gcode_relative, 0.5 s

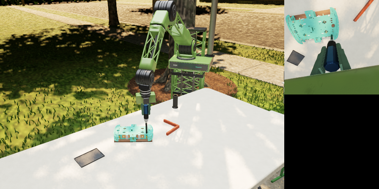R 979 -39 947, -2 0 -100, -46 89 1, 28. Base. Camera 2141 420 1641, -84 -35 -41, -37 93 -2

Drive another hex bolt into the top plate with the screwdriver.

G91 G1 X-0.6 Y0.6 Z-1.6 A0.0 B0.0 C0.0 S14.6
